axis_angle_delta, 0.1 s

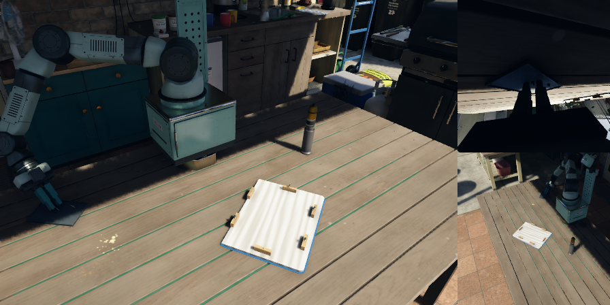R 22 -500 21, 63 25 -73, -37 93 0, 13. Camera 930 -479 697, -69 47 -55, 56 83 1

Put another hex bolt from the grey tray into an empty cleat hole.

position: 0.0 0.0 0.0; gripper: 0.0
